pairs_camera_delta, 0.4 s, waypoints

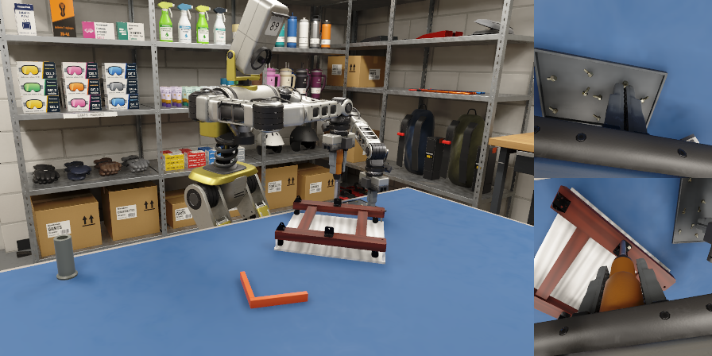R 238 -30 1359, -1 96 27, 79 -16 59, 35. L 391 104 1505, -1 96 26, 43 24 -87, 2. Base. Camera 507, 1 -96 -26

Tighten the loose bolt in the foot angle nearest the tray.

R: position x=+0 y=+5 z=+1 rotation rx=-0.1 ry=+0.0 rz=+0.2 grip=-35 | L: position x=+0 y=+1 z=+0 rotation rx=+0.0 ry=+0.0 rz=+0.1 grip=-2
